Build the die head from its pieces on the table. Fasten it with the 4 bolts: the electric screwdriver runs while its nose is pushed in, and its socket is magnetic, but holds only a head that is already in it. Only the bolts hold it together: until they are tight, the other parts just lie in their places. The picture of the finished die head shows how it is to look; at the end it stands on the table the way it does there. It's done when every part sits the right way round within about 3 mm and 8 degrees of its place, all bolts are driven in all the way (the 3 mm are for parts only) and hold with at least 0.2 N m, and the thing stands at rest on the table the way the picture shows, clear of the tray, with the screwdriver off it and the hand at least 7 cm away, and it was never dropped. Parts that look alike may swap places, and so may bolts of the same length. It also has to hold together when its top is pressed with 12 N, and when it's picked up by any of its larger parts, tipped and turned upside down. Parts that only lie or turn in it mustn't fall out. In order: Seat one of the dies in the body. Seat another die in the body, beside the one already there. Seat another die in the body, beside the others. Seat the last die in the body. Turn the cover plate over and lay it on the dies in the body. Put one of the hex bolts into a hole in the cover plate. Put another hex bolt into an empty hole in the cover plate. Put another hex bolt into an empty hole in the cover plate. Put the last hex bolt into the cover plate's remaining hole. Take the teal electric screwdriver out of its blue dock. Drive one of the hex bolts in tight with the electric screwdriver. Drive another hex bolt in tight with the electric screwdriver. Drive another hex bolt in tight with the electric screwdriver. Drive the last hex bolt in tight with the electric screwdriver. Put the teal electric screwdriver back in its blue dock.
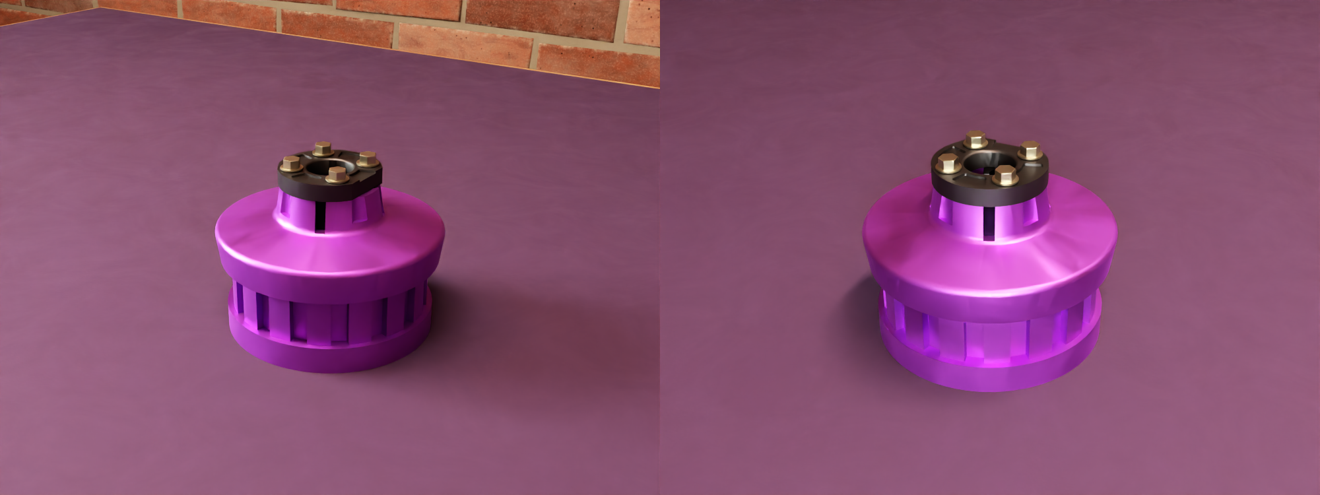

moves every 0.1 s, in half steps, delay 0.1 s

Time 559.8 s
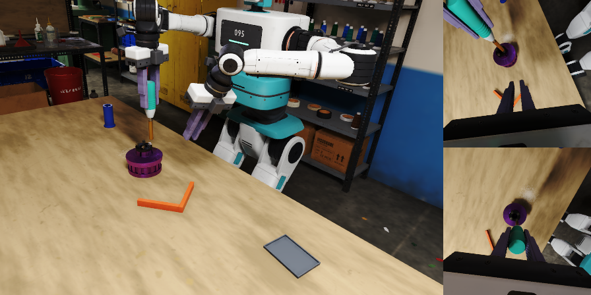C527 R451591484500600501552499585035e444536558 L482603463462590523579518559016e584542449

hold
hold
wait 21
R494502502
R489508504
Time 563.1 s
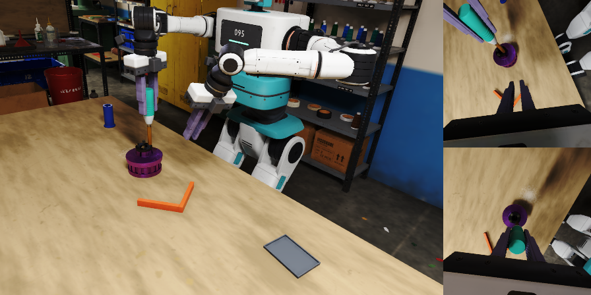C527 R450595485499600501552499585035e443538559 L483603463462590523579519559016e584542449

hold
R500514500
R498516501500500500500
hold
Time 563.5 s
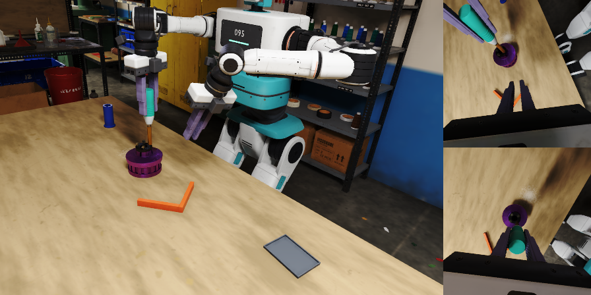C527 R450595485499600501552499585035e443539559 L483603463462590523579519559016e584542449

hold
hold
R500516500
hold
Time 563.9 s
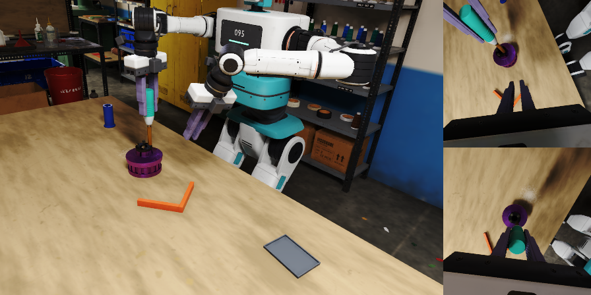C527 R450596485499600501552499585035e443539559 L483603463462590523579519559016e584542449

hold
R499516498
hold
R500516500
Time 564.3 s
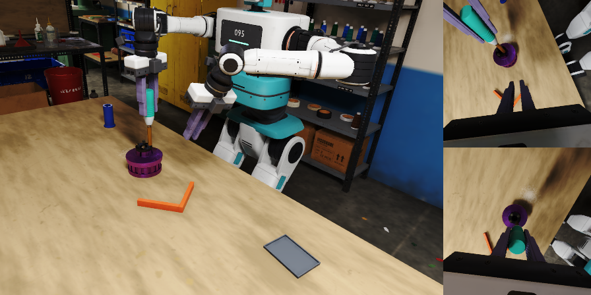C527 R450596485499600501552499585035e443539559 L483603463462590523579519559016e584542449

hold
hold
R498516501
hold
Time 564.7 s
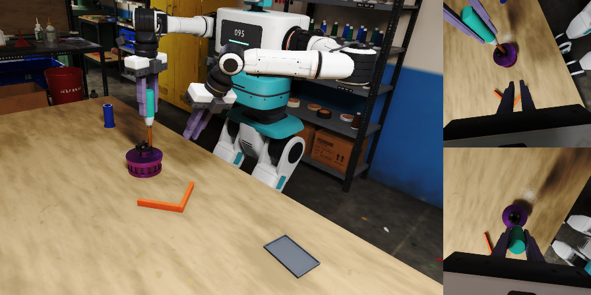C527 R450596485499600501552500585035e443539559 L483603463462590523579519559016e584542449

hold
R499516498
hold
R500516500
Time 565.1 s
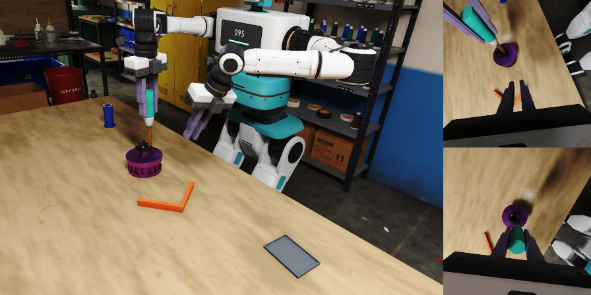C527 R450596485499600501552499585035e443539559 L483603463462590523579519559016e584542449

hold
R498516501
hold
R500518500
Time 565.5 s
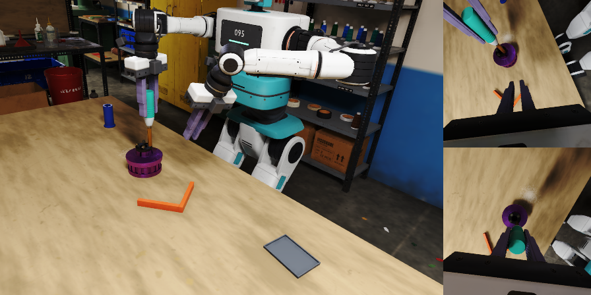C527 R450597485499600501552499585035e442539559 L483603463462590523579519559016e584542449

hold
hold
hold
hold
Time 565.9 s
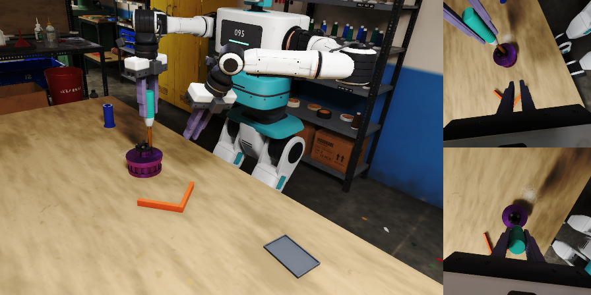C527 R450597485499600501552500586035e442539559 L483603463462590523579519559016e584542449

hold
hold
hold
hold
Re499492503
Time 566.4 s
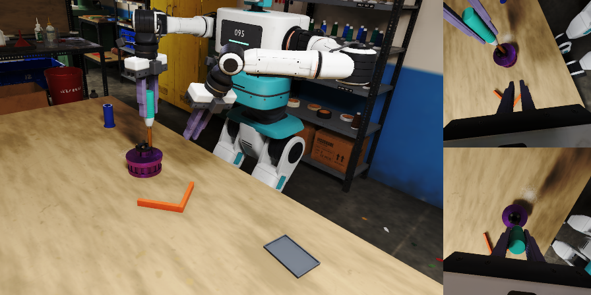C527 R450597485499600501552500585035e442539559 L483603463462590523579519559016e584542449

hold
hold
hold
hold
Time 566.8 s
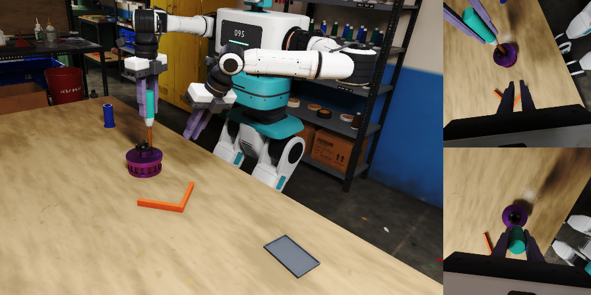C527 R450597485499600501552500585035e442538559 L483603463462590523579519559016e584542449

hold
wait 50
R497510499
R497500499
R498492501
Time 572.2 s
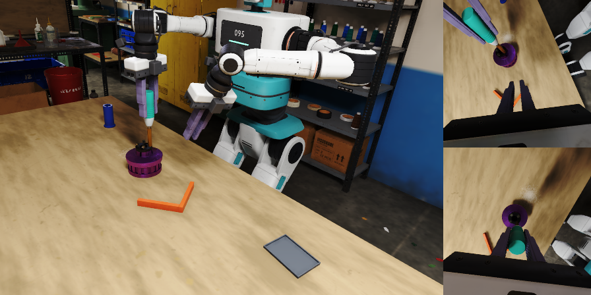C527 R450597485500600501552499585035e443537559 L483603463462590523579519559016e584542449

R500490500
R498484501
R498476501
R488478498
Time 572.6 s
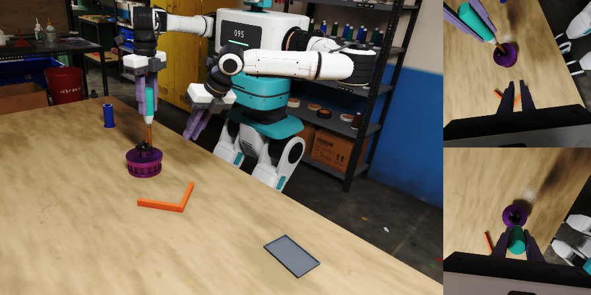C527 R449594485500600501552499585035e443537559 L482603463462590523579518559016e584542449

R475488491
R465494488
R466496490
R478496494498500501500
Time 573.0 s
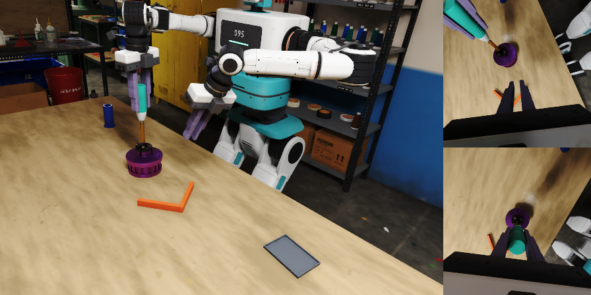C527 R443592483500600502552499585035e445535557 L482603463462590523579518559016e584542449

hold
R497498499
hold
R500498500
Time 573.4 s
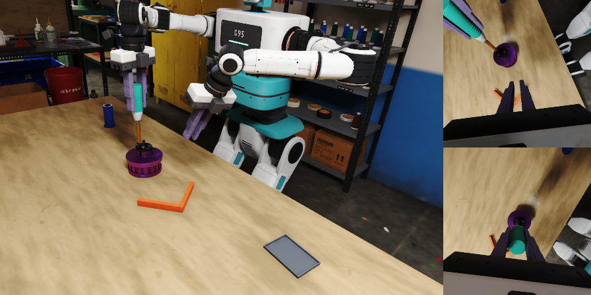C527 R442592483500600501552500585035e445535557 L482603463462590523579518559016e584542449

hold
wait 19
R497502503
R491506506
R491510506
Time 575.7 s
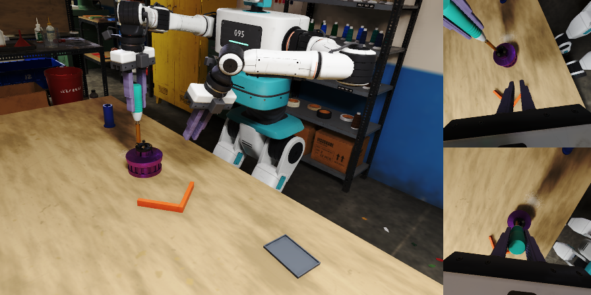C527 R441592483499600501552500585035e445535557 L482603463462590523579518559016e584542449

R496512501
R500512500
R500516500
R500514500
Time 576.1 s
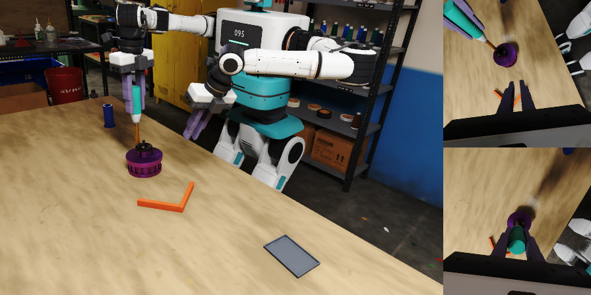C527 R440594483499600500552500585035e444536558 L483603463462590523579519559016e584542449

R500512500
R500510500
R500512500
R500512500
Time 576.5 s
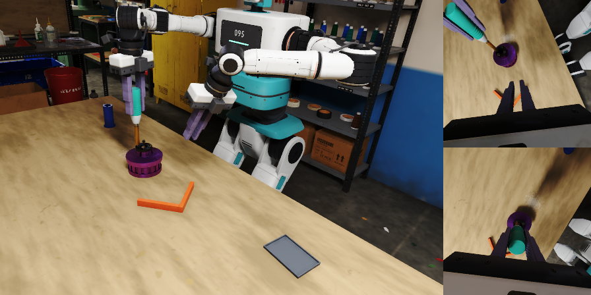C527 R440595483499600501552500585035e444537558 L483603463462590523579519559016e584542449

R500512500
R500512500
R500514500
hold
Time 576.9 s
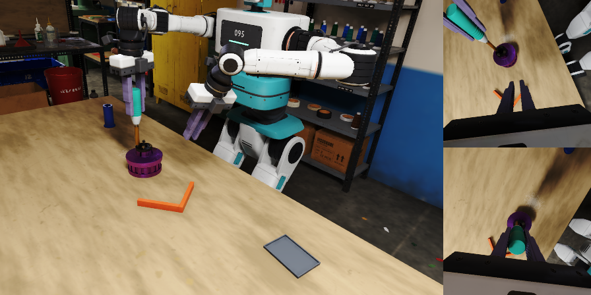C527 R440596483499600501552500585035e444537558 L483603463462590523579519559016e584542449

R500514500
hold
R500514500
R500514500
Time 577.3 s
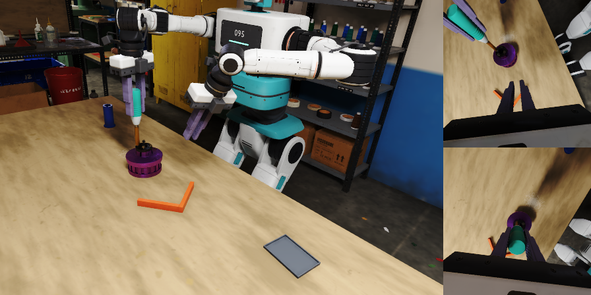C527 R440596483499600501552500585035e444537558 L483603463462590523579519559016e584542449

R500516500
hold
hold
hold
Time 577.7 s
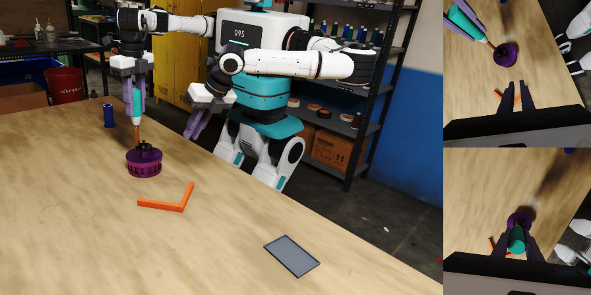C527 R440596483499600500552500585035e444537558 L483603463462590523579519559016e584542449

hold
R500514500
hold
R500514500
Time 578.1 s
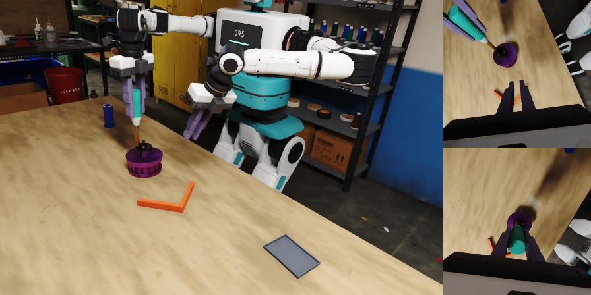C527 R440597483499600501552500585035e444537558 L483603463462590523579519559016e584542449

R500514500
R500514500
R500516500
hold
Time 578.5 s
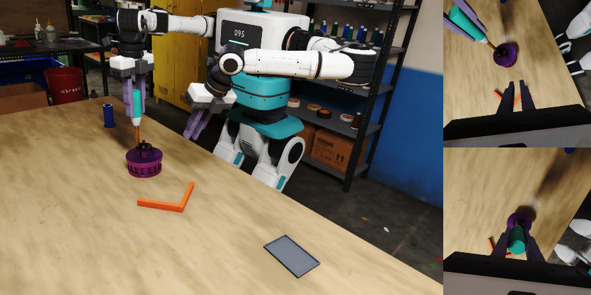C527 R440597483499600500552500585035e444537558 L483603463462590523579519559016e584542449

hold
hold
hold
R500514500
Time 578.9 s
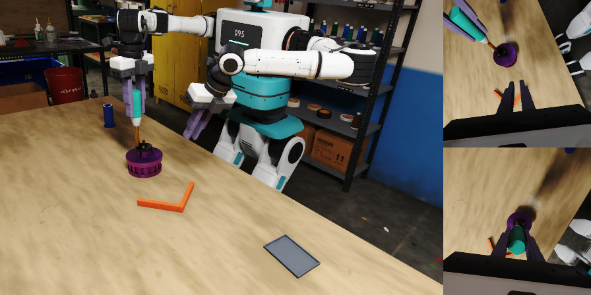C527 R440597483499600501552500585035e444537558 L483603463462590523579519559016e584542449

R500516500
hold
hold
hold
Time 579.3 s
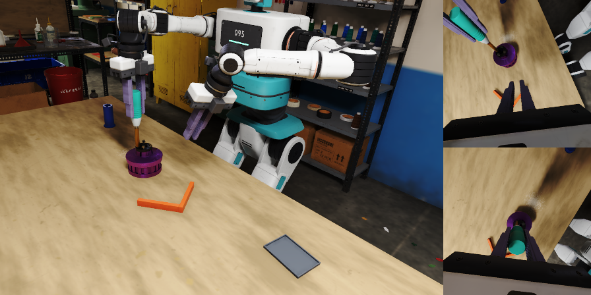C527 R440597483499600501552500586035e444538558 L483603463462590523579519559016e584542449

hold
hold
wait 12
R500512500
R500506500
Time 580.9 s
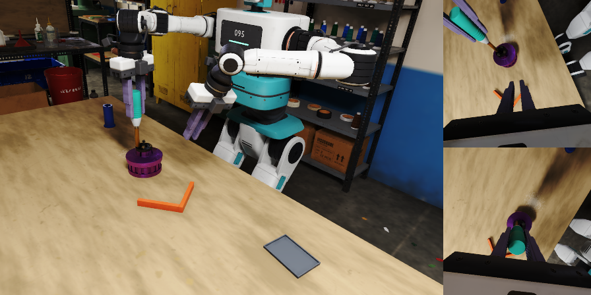C527 R440597483499600501552500585035e443538558 L483603463462590523579519559016e584542449

R500496500
R498490501
R498488501
R500480500
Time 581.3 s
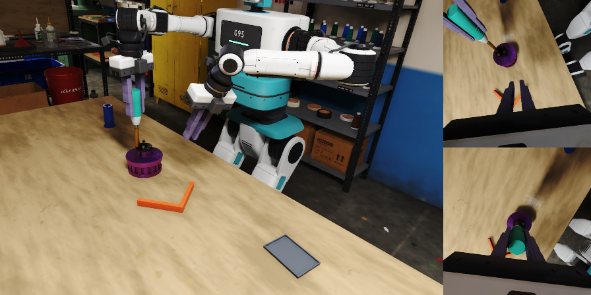C527 R440596483500600501552499585035e444537558 L482603463462590523579518559016e584542449

R503476503500500500500
R513484512
R523492519e482488520
R525494520
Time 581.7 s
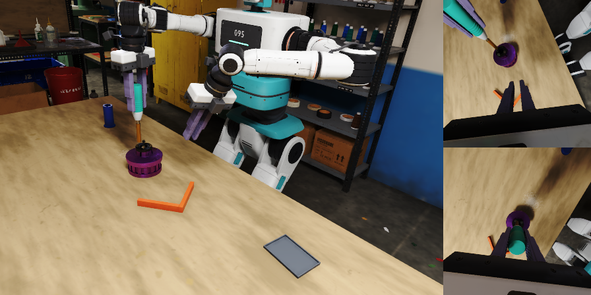C527 R443593486500600500552500585035e442534561 L482603463462590523579518559016e584542449

R521492520
R513494510
R503498503
hold
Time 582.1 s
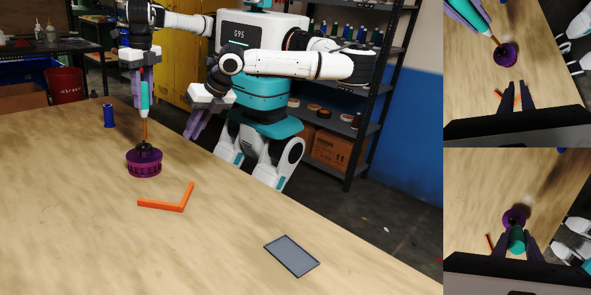C527 R446592488500600501552499585035e440534563 L482603463462590523579518559016e584542449

hold
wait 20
R495502504
R490508506
R491512506
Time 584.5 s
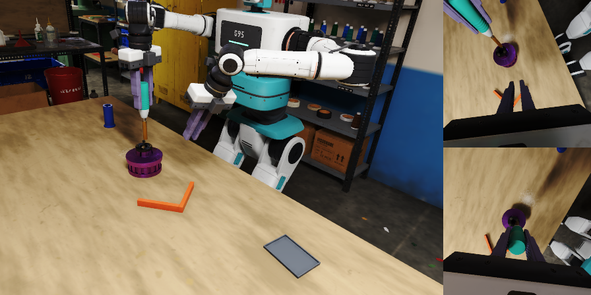C527 R445592488500600501552499585035e439534563 L482603463462590523579518559016e584542449

R496512501
R500512500
R500516500
R500514500
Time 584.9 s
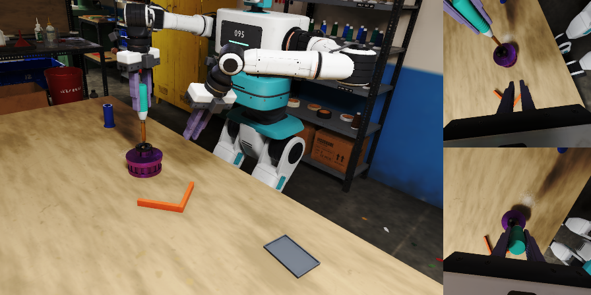C527 R444594489500600501552500585035e439535564 L483603463462590523579519559016e584542449

R500514500
R500510500
R500512500
R500514500
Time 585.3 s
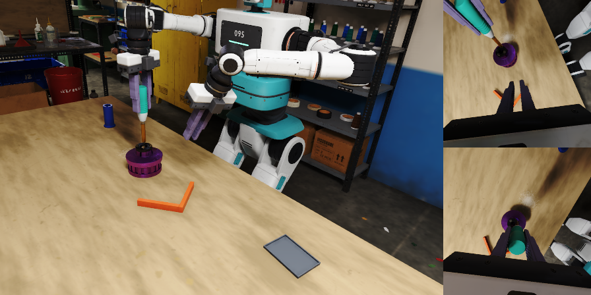C527 R444595489500600501552500585035e438536564 L483603463462590523579519559016e584542449

R500514500
R500514500
R500516500
R500516500
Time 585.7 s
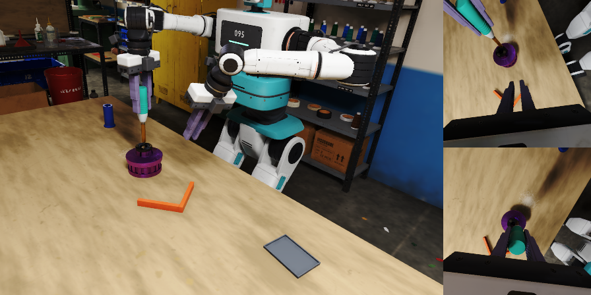C527 R444596489500600501552500585035e438536564 L483603463462590523579519559016e584542449

R500516500
R500518500
hold
hold
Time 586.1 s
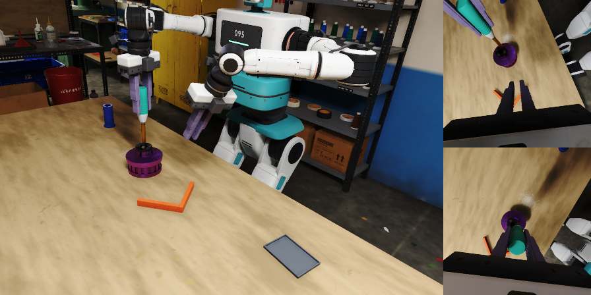C527 R444596489500600501552500585035e438536564 L483603463462590523579519559016e584542449

hold
R500518500
hold
hold
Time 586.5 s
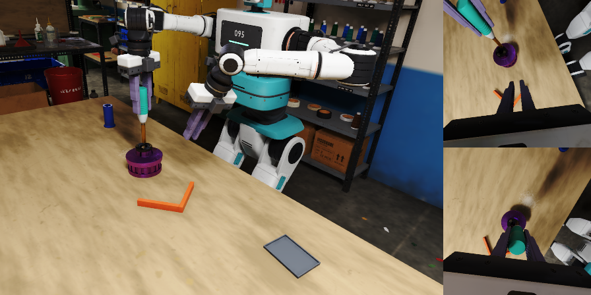C527 R444596489500600501552500585035e438536564 L483603463462590523579519559016e584542449

R500518500
hold
hold
hold
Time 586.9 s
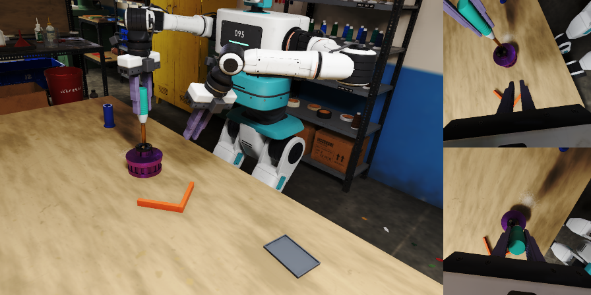C527 R444597489500600501552500585035e438536564 L483603463462590523579519559016e584542449

R500518500
hold
hold
R500518500
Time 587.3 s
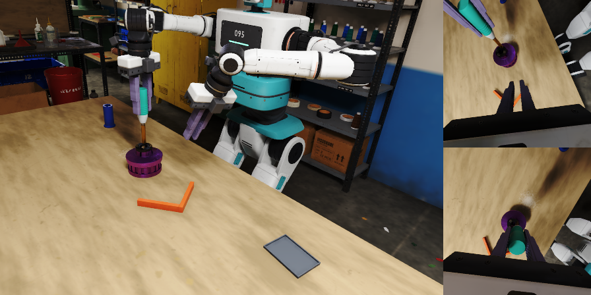C527 R444597489500600501552500585035e438536564 L483603463462590523579519559016e584542449

hold
hold
R500518500
hold
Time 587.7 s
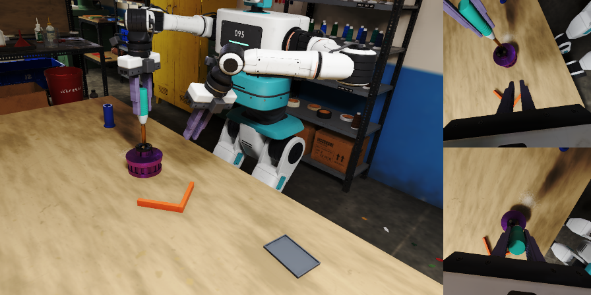C527 R444597489500600501552500585035e438537564 L483603463462590523579519559016e584542449

hold
R500518500
hold
hold
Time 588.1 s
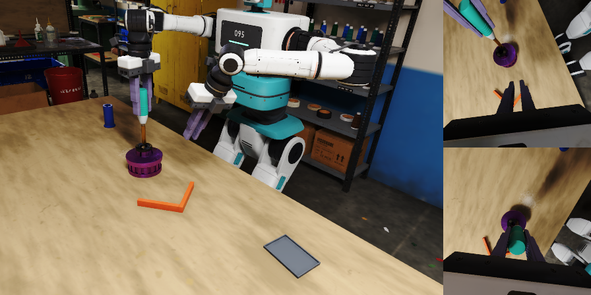C527 R444597489500600501552500585035e438537564 L483603463462590523579519559016e584542449

hold
hold
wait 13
R500514500
R498506501
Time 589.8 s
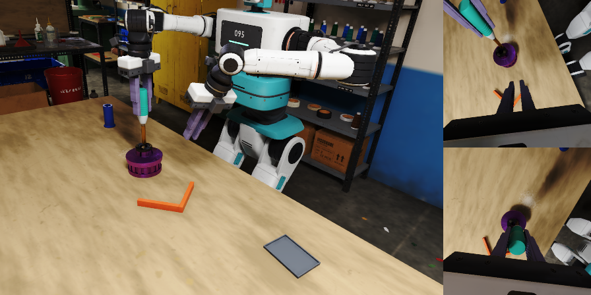C527 R444597489500600501552500585035e438537564 L483603463462590523579519559016e584542449

R498496501
R498490501
R500488500
R501480502
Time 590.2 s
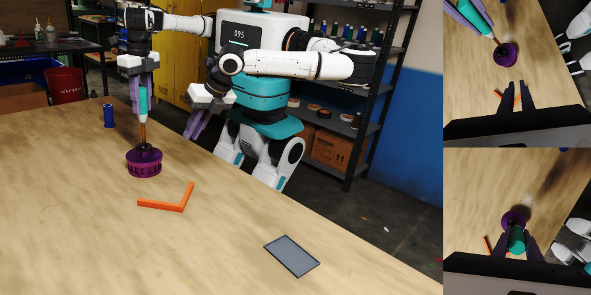C527 R444596489500600501552499585035e438536564 L482603463462590523579518559016e584542449

R502478495
R508488482
R511494470
R513494462
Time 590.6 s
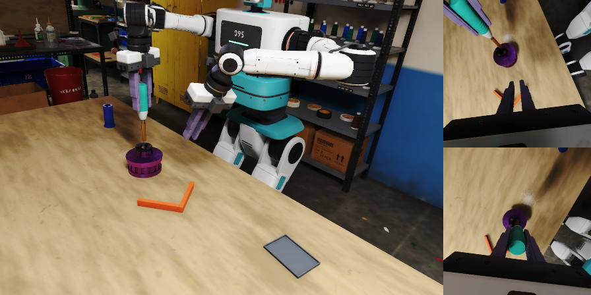C527 R445593487500600501552499585035e440534562 L482603463462590523579518559016e584542449

R512494465
R508496471
R504496479
hold
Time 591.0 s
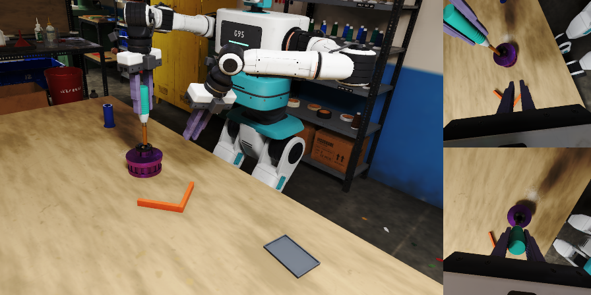C527 R447592479500600501552499585035e450534554 L482603463462590523579518559016e584542449

hold
hold
hold
hold
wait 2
